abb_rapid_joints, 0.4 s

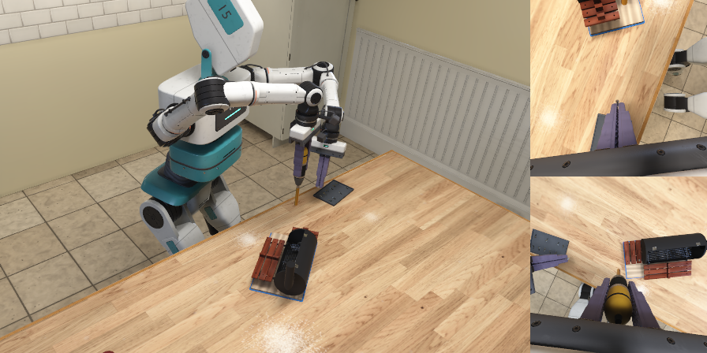R joints 134 18 -119 89 -48 81 57, 451 -78 258, 0 -1 -100, 0 -100 1, 36. L joints 96 41 -99 104 -82 72 -19, 458 112 95, 3 -23 -97, -99 -16 0, 2. Torso joints 287. Base. Camera 935 -1310 1094, -37 75 -55, 88 48 6
T_ROB_R: MoveAbsJ [133.5,17.5,-119.1,88.8,-48.1,81.0,56.9], vmax, fine, tool0;
T_ROB_R: g_MoveTo 36.1;
T_ROB_L: MoveAbsJ [96.3,40.7,-98.7,104.5,-82.2,71.9,-18.6], vmax, fine, tool0;
T_ROB_L: g_MoveTo 1.8;
Set_torso [287.0];
Set_base [0.0,0.0,0.0];

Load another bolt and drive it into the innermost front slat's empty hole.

T_ROB_R: MoveAbsJ [136.5,8.8,-114.9,83.1,-42.2,84.0,61.2], vmax, fine, tool0;
T_ROB_R: g_MoveTo 26.0;
T_ROB_L: MoveAbsJ [89.9,46.2,-92.6,107.2,-76.1,61.3,-30.3], vmax, fine, tool0;
T_ROB_L: g_MoveTo 0.0;
Set_torso [286.2];
